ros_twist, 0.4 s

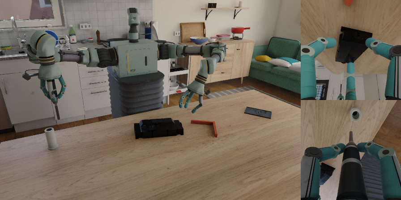R 413 -526 254, 0 0 -100, -99 17 0, 24, tips 0 -20 145, 18 11 146, -16 9 145. L 508 111 114, 0 -45 -89, 86 45 -22, 64, tips 0 40 147, 34 -20 147, -35 -20 147. Base. Camera 1376 -495 625, -83 37 -41, 41 91 -1

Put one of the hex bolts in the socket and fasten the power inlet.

right_twist: {linear: {x: 0.000, y: 0.003, z: 0.001}, angular: {x: 0.00, y: 0.00, z: 0.00}}
right_gripper: {position: 0.009}
right_thumb: {thumb_x: 0.000, thumb_y: 0.000, thumb_z: 0.000}
right_index: {index_x: 0.000, index_y: 0.000, index_z: 0.000}
right_middle: {middle_x: 0.000, middle_y: 0.000, middle_z: 0.000}
left_twist: {linear: {x: 0.000, y: 0.002, z: 0.000}, angular: {x: 0.00, y: 0.00, z: 0.00}}
left_gripper: {position: 0.064}
left_thumb: {thumb_x: 0.000, thumb_y: 0.000, thumb_z: 0.000}
left_index: {index_x: 0.000, index_y: 0.000, index_z: 0.000}
left_middle: {middle_x: 0.000, middle_y: 0.000, middle_z: 0.000}
cmd_vel: {linear: {x: -0.001, y: 0.266}, angular: {z: 0.005}}
